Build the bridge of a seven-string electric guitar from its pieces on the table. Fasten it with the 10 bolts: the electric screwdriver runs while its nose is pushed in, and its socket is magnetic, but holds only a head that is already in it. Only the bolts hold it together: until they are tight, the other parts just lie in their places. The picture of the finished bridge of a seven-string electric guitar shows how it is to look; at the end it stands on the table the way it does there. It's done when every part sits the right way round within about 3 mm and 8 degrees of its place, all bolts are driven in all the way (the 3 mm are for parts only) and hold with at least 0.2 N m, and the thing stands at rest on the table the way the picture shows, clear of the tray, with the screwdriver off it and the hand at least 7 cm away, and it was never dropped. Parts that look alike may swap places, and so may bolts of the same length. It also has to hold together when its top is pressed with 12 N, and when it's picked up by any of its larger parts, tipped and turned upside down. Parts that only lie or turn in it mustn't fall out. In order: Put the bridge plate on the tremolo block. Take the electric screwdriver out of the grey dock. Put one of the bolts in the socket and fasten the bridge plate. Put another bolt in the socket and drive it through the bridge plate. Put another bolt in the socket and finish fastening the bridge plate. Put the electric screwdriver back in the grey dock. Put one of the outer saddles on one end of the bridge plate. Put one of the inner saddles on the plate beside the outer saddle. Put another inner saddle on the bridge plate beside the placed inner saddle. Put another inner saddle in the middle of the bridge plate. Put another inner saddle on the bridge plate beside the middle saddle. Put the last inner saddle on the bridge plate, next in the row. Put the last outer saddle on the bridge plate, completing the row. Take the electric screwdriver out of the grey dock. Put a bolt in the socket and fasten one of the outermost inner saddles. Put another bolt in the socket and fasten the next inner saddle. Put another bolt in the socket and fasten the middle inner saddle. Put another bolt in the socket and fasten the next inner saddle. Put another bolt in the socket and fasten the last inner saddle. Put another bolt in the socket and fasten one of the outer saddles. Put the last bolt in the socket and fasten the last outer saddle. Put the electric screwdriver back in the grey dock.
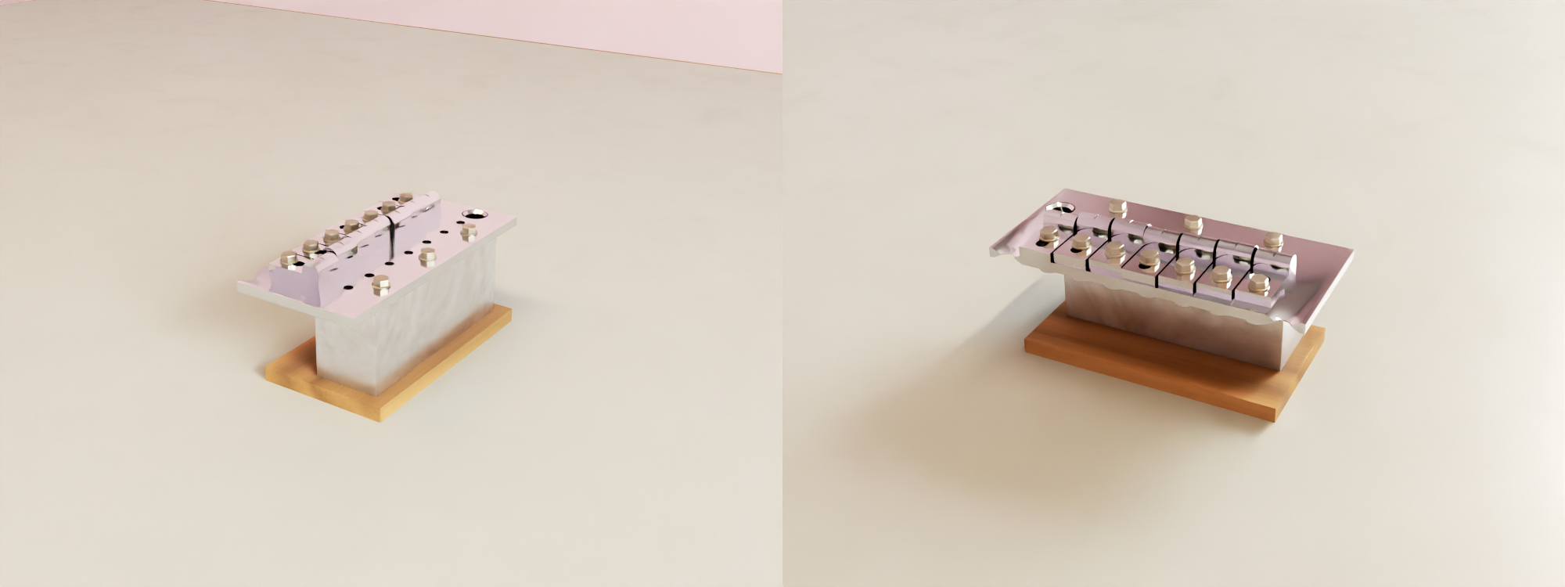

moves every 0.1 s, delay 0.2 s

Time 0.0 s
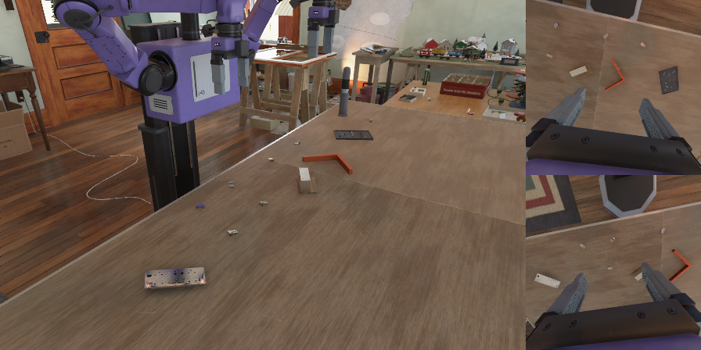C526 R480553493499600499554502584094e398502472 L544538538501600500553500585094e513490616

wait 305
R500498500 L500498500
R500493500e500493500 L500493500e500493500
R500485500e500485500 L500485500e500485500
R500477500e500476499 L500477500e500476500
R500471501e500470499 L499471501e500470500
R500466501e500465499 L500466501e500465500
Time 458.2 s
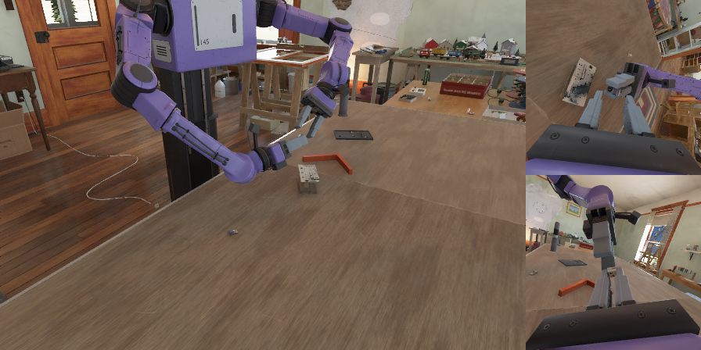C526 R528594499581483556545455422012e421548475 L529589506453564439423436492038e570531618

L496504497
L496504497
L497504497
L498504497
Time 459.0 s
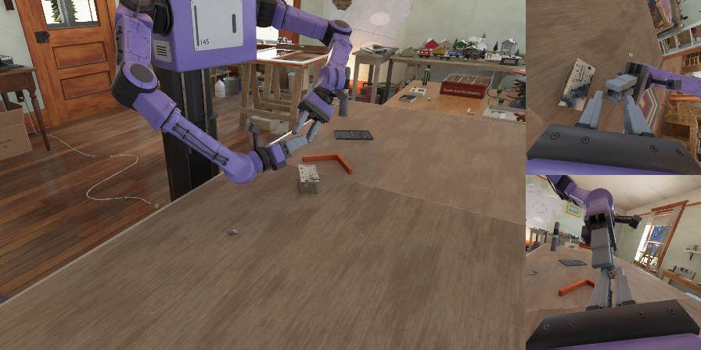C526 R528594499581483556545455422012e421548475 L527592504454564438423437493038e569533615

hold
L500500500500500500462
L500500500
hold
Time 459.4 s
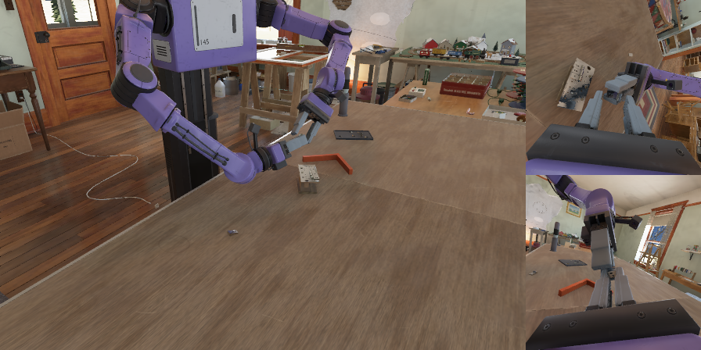C526 R528594499581483556545455422012e421548475 L527592504454564438423437493038e569533615

hold
hold
hold
hold
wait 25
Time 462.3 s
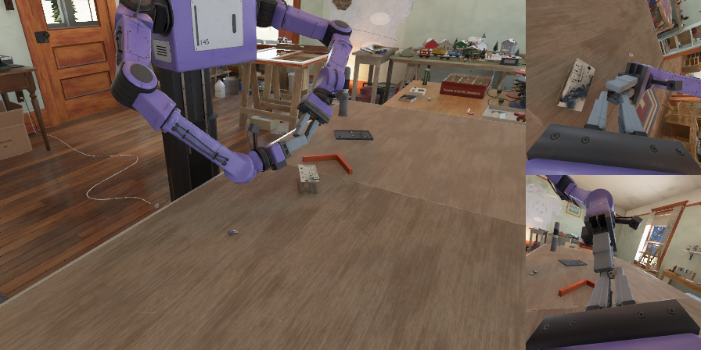C526 R528594499581483556545455422012e421548475 L527592504454564438423437493023e569533615

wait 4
R500500500500500500515
R500500500500500500512
hold
hold
hold
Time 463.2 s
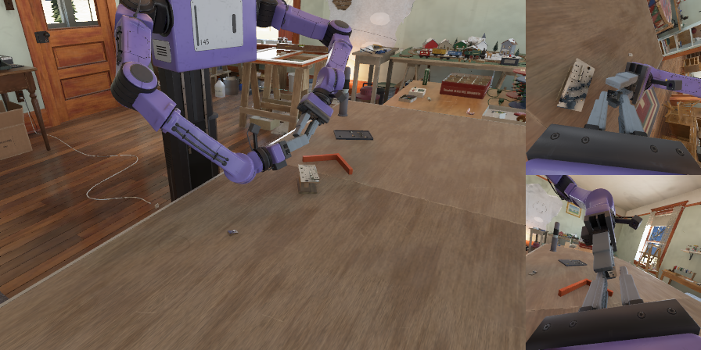C526 R528594499581483556545455422024e421548475 L527592504453564438423437493023e569533615

R497500498
R493501495
R486502491 L503495504501501499500
R481502487501501499500 L507490510502501498500
R476501482501501498500 L510491510505503494500
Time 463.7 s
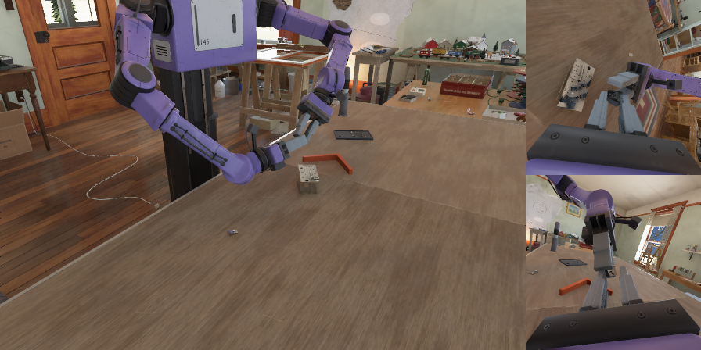C526 R526594497581483556545455422024e419548474 L527592504453564439423437493023e569533615

R474498479502501497500 L510499507509505490500
R473497476 L509507500513506487500
R473496474502500498500 L508513495514506486500
R473496473 L507515492514506486500
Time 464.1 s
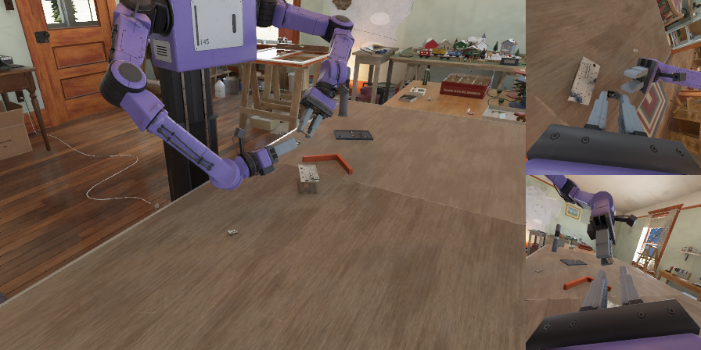C526 R517594490581480555543456421024e413547473 L530591507458574448416446492023e570527613

R474496474501500499500 L507516492514507486500
R474496475 L507517492514507486500
R474497476 L506517492514506486500
R474497476499500500500 L506517492514506485500
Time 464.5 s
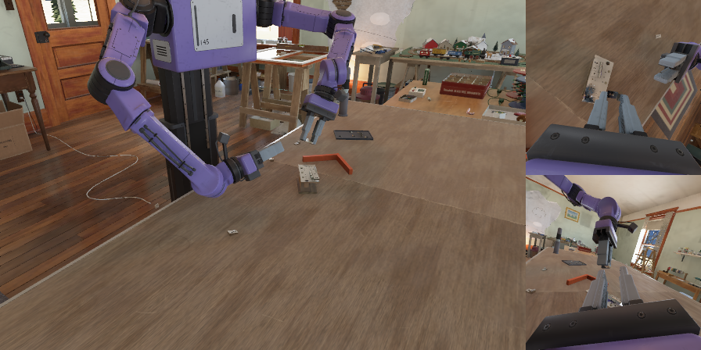C526 R507593480581479554542456420024e407545472 L533597503468588465408463491023e569523599

R474498476 L506516492513506485500
R477498478498499501500 L506516493513507485500
R480498481 L506516494513507486500
R483497484499499502500 L506518496513506486500
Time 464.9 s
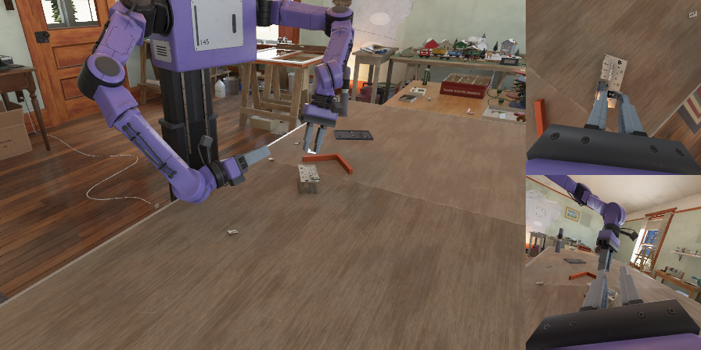C526 R498592471581480555542456421024e402542471 L535603500483597483402482494023e563519585

R485498487499499502500 L505518498513506487500
R488498489 L503518499509504490500
R491499491 L501517500
R495499495 L500513501501501498500
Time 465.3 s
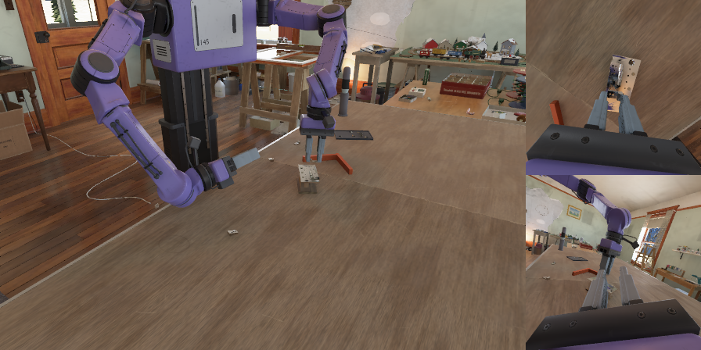C526 R492591466581482556544455422024e400540470 L536610499497600500400497500023e555519573

hold
L500502500
hold
hold
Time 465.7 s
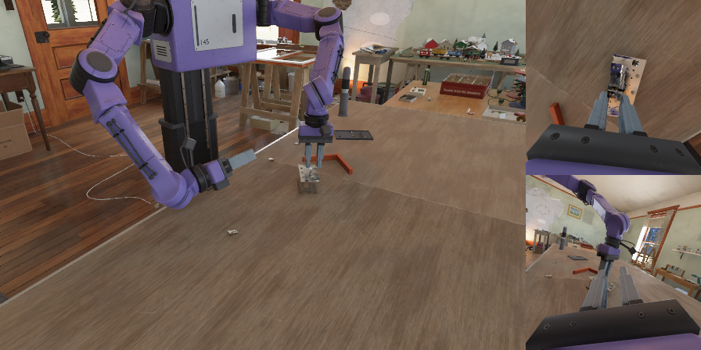C526 R491591465581482556544455422024e400540470 L537613499499600501400499501023e553521571

hold
hold
hold
hold
hold
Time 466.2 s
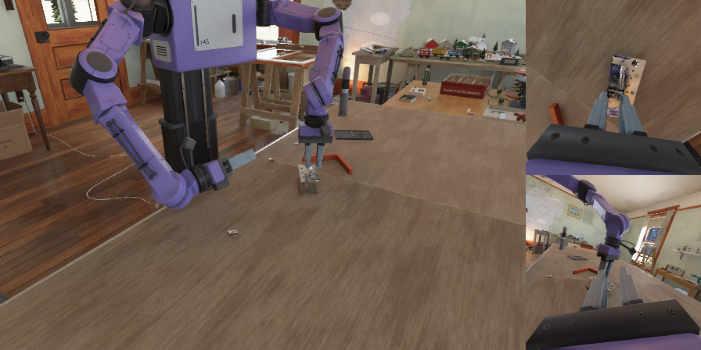C526 R491591465581482556544455422024e400540470 L536613499499600501400499501023e553521571

hold
R500500500500500501500
hold
hold
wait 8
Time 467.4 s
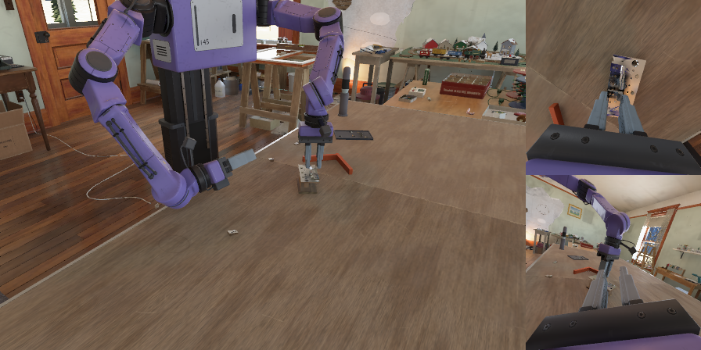C526 R491591465581483556545456422024e399540470 L536613499499600501400499501023e553521571

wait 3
L500501500
L500503501
L500505501
L500506500
L500506500
L500504500
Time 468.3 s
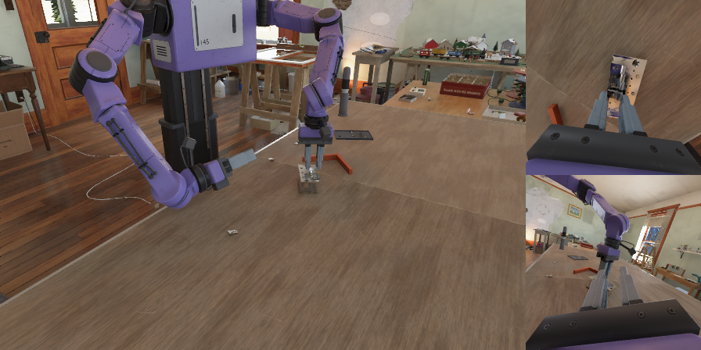C526 R491591465581483556545456422024e399540470 L536615499499600501400499501023e553522571

L500503501
L500503501
L500503500
L500500500
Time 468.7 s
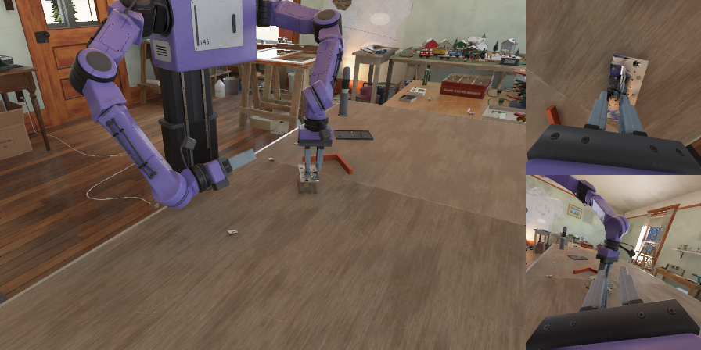C526 R491591465581483556545456422024e399540470 L536616499499600501400499501023e553523571

hold
hold
hold
hold
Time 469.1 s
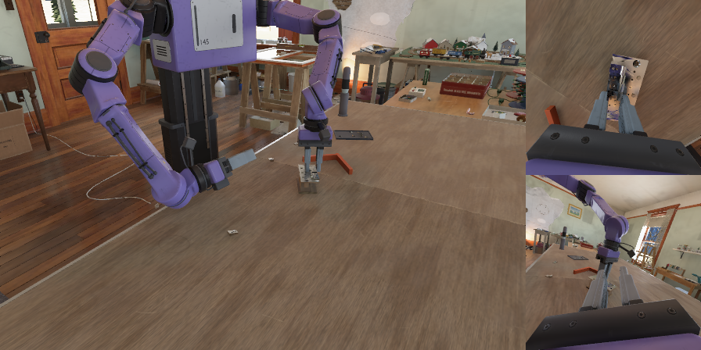C526 R491591465581483556545456422024e399540470 L536616499499600501400499501023e553523571

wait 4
L501500499
L501501499
L501501499
L500501499
hold
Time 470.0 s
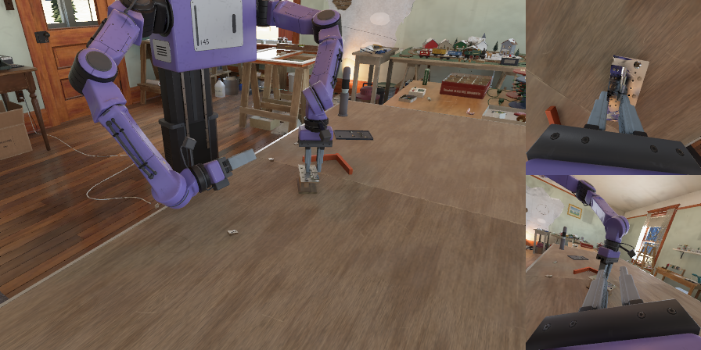C526 R491591465581483556545456422024e399540470 L537616499499600501400499501023e552523571

hold
hold
L500501500
hold
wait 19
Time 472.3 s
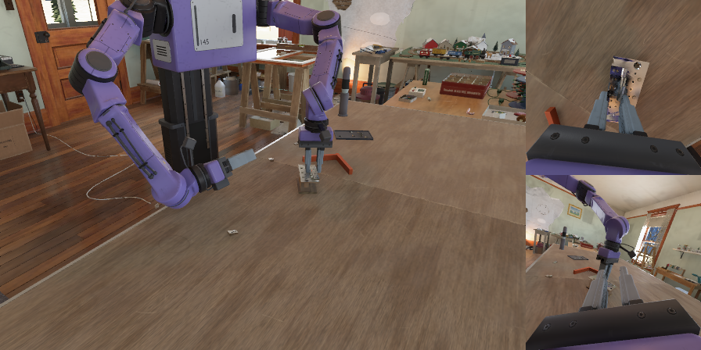C526 R491591465581483556545456422024e399540470 L537616498499600501400499501023e552523571

hold
hold
hold
hold
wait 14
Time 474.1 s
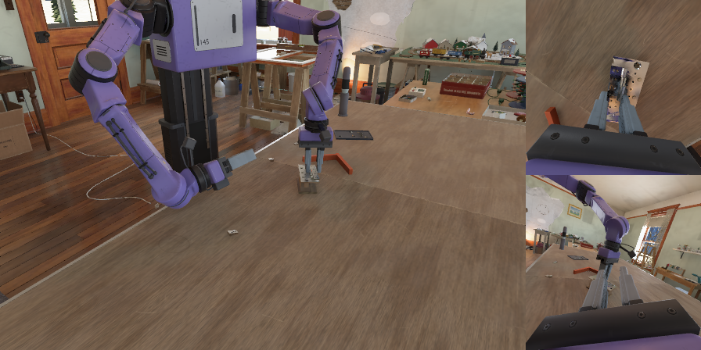C526 R491591465581483556545456422024e399540470 L537616498499600501400499501023e552523571

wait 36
L500500500500499500515
L500500500500499500506
hold
hold
L500499500
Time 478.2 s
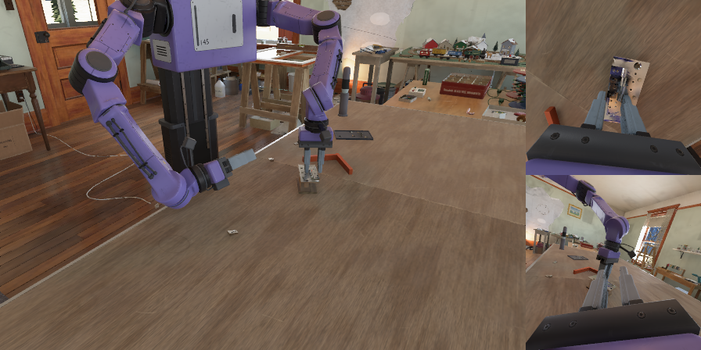C526 R491591465581483556545456422024e399540470 L537617498499600501400499500029e552523571

L500491500500502500500
L501482501500504500500
L501479507500510500500
L501484514500516500508
L499491521500521500500
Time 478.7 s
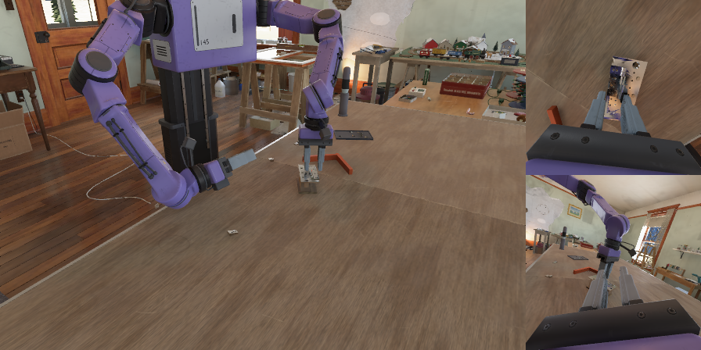C526 R491591464581483556545456422024e399540470 L537613499499600501400499503029e554520572

L499496524500522500500
L499498525500522500500
L499500525501522500500
L499501524501522500500
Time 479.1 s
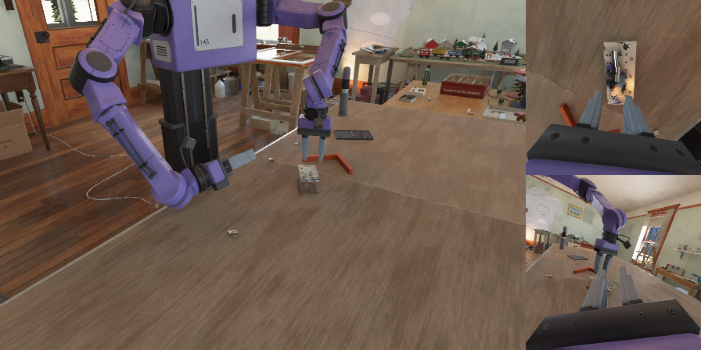C526 R491591465581483556545456422024e399540470 L537609506500600500404500529037e559516578

L498502524501522500500
L498502525501522500500
L498502526500522500500
L499501526500522500500
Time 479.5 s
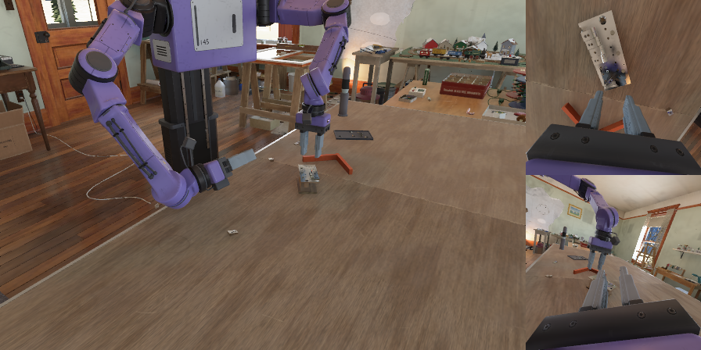C526 R491591465581483556545456422024e399540470 L536610515500600501416500554037e562513583

L500501526500522500500
L500501525501522501500
L499502525501522501500
L499503525500522500500
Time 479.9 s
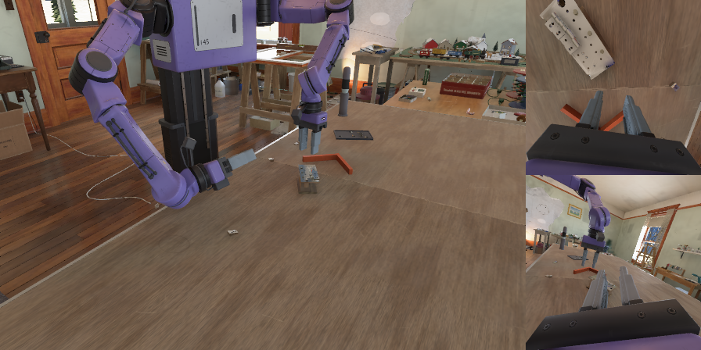C526 R491591465581483556545456422024e399540470 L536610525501600500434500576037e565510589

L499503526500522500500
L499503527500521500500
L500503526501521500500
L500503526501522500500
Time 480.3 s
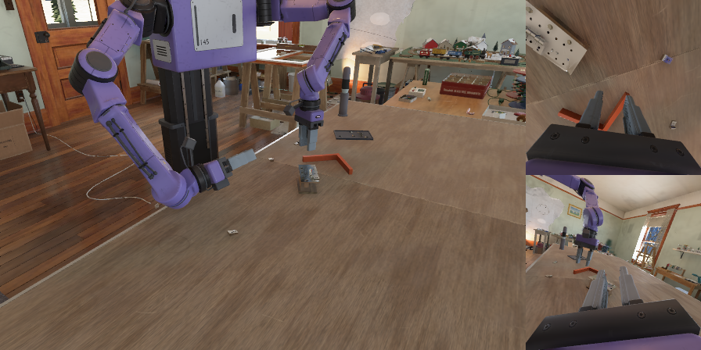C526 R491591465581483556545456422024e399540470 L536611534500600500458500591037e568508594

L499502525500522500500
L499502525500522500500
L499502526500522500500
L500502526500522500500
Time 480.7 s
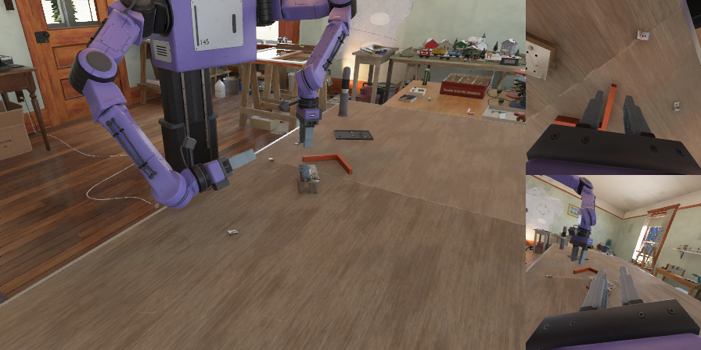C526 R491591465581483556545456422024e400540470 L536612543501600500485500599037e569506599

L499503525501522500500
L498504524501522500500
L498504524501522500500
L499503525500521500500
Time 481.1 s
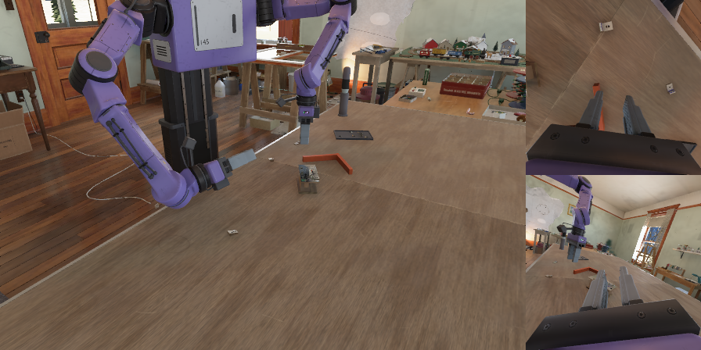C526 R491591465581483556545456422024e399540470 L536613551501600500509500600037e570504603

L500503525500521500500
L499503525500522500500
L499503525500522500500e501495511
L499503525500522500500
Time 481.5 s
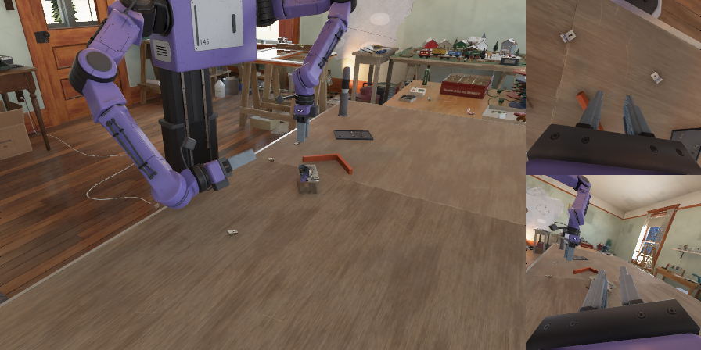C526 R491591465581483556545456422024e399540470 L536614560501600500536500593037e571501607

L499503525500522500500
L498503526501522500500
L499504526501521499500
L499507524500521499500
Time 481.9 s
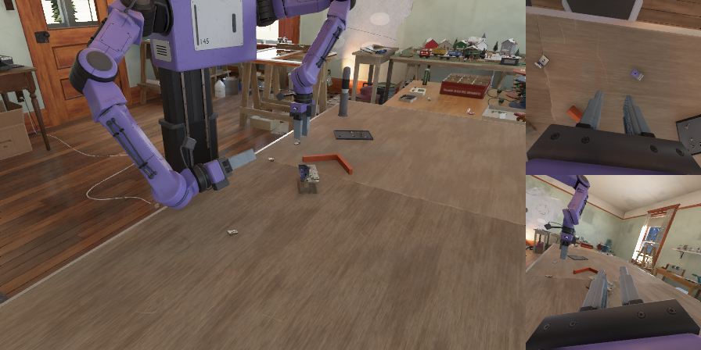C526 R491591465581483556545456422024e400540470 L536615570501600499564500577037e571498612

L499510521500521500500e500500502
L499514514500516500500
L500517507501510500500
L500513502
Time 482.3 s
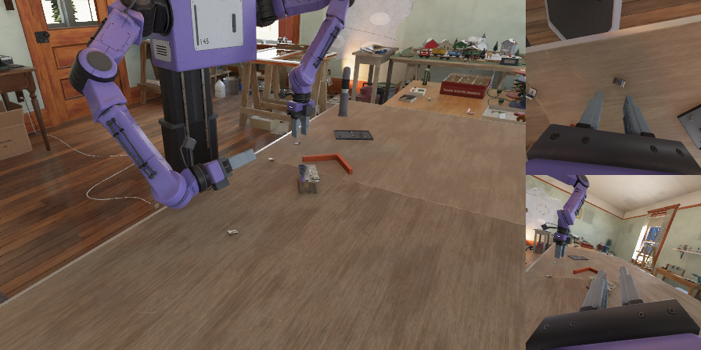C526 R491591465581483556545456422024e400540470 L536618577501600499580500560037e571497612

L500506500500501500500
L500501500
hold
hold
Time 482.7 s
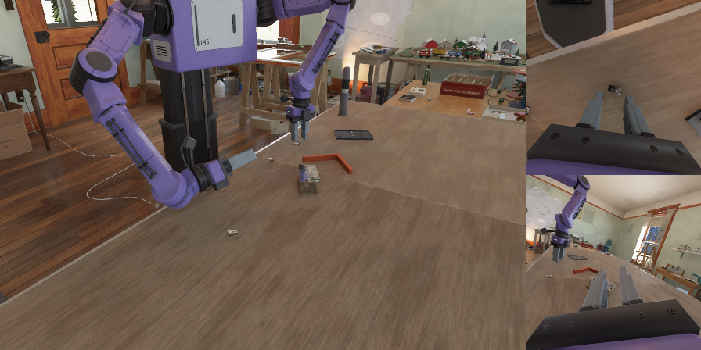C526 R491591464581483556545456422024e399540470 L535622579501600500585500552037e571500611

L500500500
hold
hold
hold
hold
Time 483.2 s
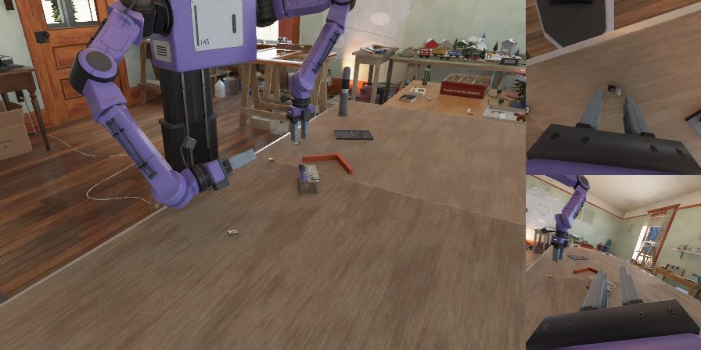C526 R491591465581483556545456422024e399540470 L536622579501600499585500553037e571500611

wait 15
L500502500
L500504500
L500506500500501500500
L500506500
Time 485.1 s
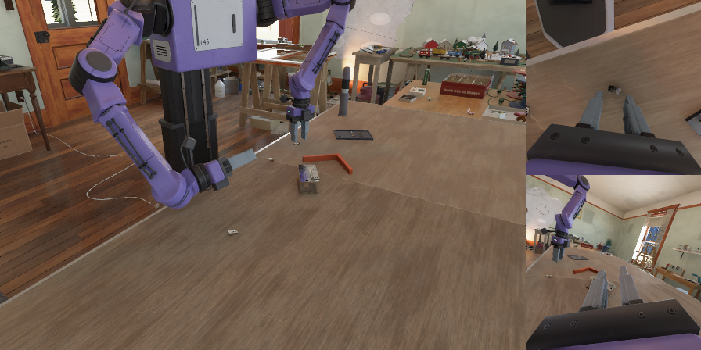C526 R491591465581483556545456422024e399540470 L535623579501600499585500553037e571501610

L500506500500501500500
L499506501
L499506501500501500500
L500505501
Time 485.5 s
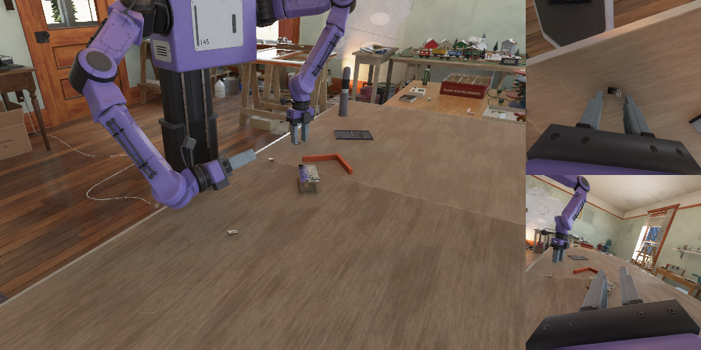C526 R491591465581483556545456422024e399540470 L535625579501600499586500552037e571502609

L500504500
L500504500
L500504500
L500503500
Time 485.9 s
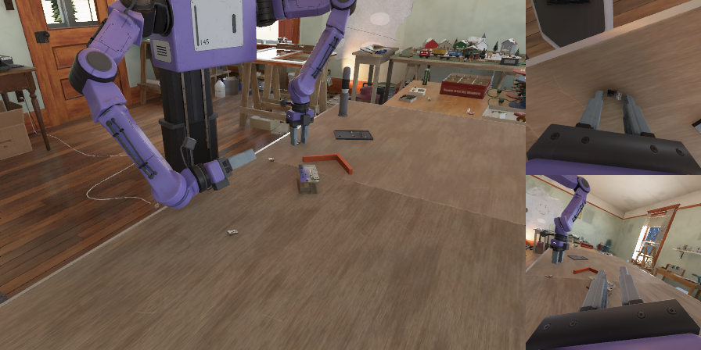C526 R491591465581483556545456422024e399540470 L535627579501600499586500551037e571504609

L500503500
L500503500
L500500500
hold
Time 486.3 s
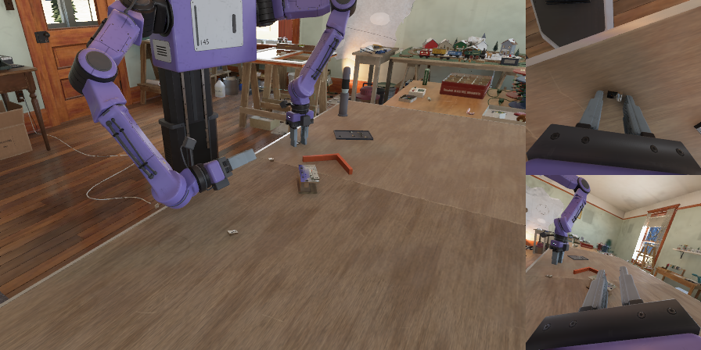C526 R491591465581483556545455422024e399540470 L535628579501600499586500551036e571505608

hold
hold
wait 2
L500500500500500500463
hold
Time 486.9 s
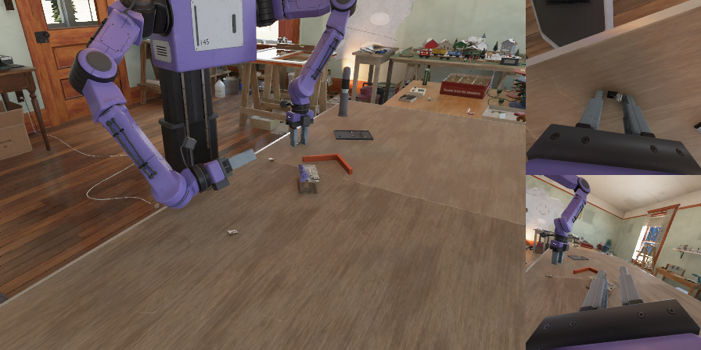C526 R491591465581483556545456422024e399540470 L535628579501600499586500551037e571505608

hold
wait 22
L500498500
L500490500500498500500
L499481498500495500500
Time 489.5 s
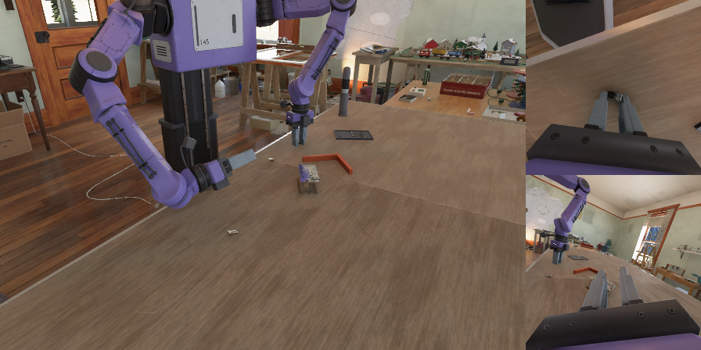C526 R491591465581483556545456422024e399540470 L535628579501600499586500551023e571505608

L500479493500489500500
L500482488500483500500
L501487482500479500500
L500490478500478500500
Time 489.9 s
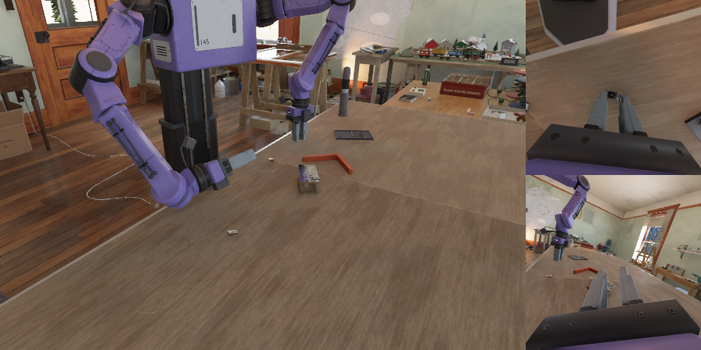C526 R491591465581483556545456422024e399540470 L535621577501600499579500561023e571500611

L501493476500478500500
R500500501501500501500 L501494476500478500500e501507498
R503503509504502504500 L501495476500478500500
R506505519509505507500 L501495476499478500500
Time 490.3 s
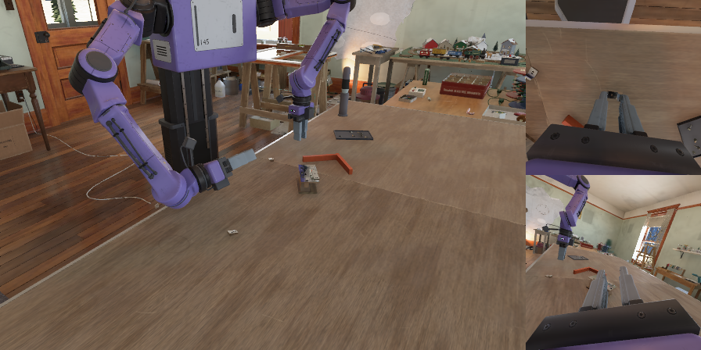C526 R491591465581483556545456422024e399540470 L535618569501600500559499581023e571501610

R509508529512507511500 L501495476499478500500
R509510534513507514513 L501495475499478500500
R509511536512506517500 L501495476500478500500
R508512537512505518500 L501495476500478500500
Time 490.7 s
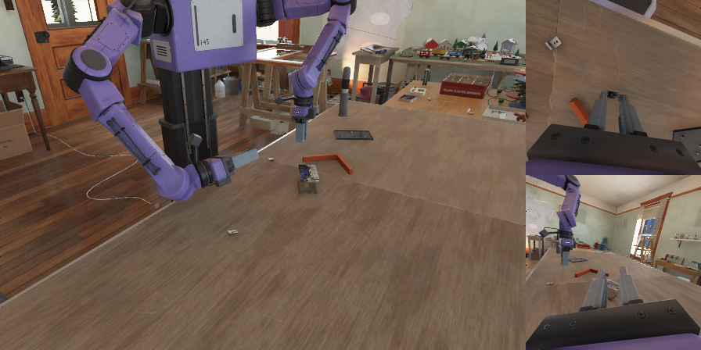C526 R493593472586486549543469415024e396539470 L536616562501600500537500593023e571503608

R508512537510504520500 L501495476500478500500
R507512536509503520500 L501495476499478500500
R507511535507502521500 L501495476499478500500
R506512534506502522500 L501496476499477500500
